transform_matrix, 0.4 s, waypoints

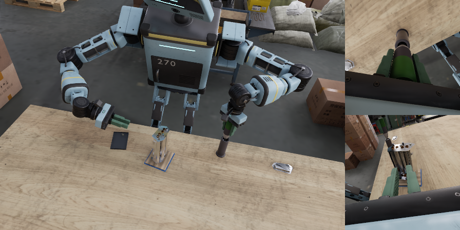R 468 -152 195, 0 97 -24, 100 0 0, 16. L 366 300 172, 0 0 -100, -69 -72 0, 36. Base. Camera 1244 134 1007, -73 -8 -67, -18 98 8
right matrix: 0.002 1.000 -0.003 0.468 0.242 0.003 0.970 -0.152 0.970 -0.003 -0.242 0.195; gripper: 0.016
left matrix: 0.724 -0.690 -0.001 0.366 -0.690 -0.724 -0.002 0.300 0.001 0.003 -1.000 0.172; gripper: 0.036
base: 0.000 0.000 0.000

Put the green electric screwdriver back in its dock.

right matrix: 0.001 1.000 -0.003 0.468 0.241 0.003 0.971 -0.153 0.971 -0.002 -0.241 0.195
left matrix: 0.724 -0.690 -0.001 0.366 -0.690 -0.724 -0.002 0.300 0.001 0.002 -1.000 0.158; gripper: 0.027
